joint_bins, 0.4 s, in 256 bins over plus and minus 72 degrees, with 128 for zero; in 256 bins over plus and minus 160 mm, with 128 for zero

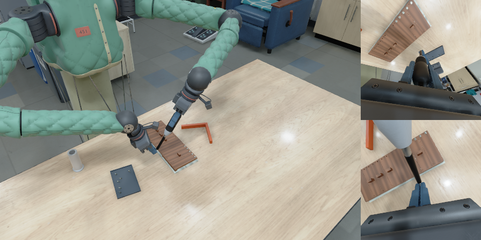R joints 83 42 -107 112 -105 47 4, 705 -54 836, 14 40 -91, 94 -34 -1, 2. L joints 81 40 -88 102 -74 68 89, 740 34 972, -18 -47 -86, 54 -78 31, 32. Torso joints 699. Base. Camera 1422 -450 1693, -61 46 -65, 62 78 -2

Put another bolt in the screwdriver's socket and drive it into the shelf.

128 128 128 128 128 128 128 1 125 128 131 129 126 129 100 0 128 128 128 128
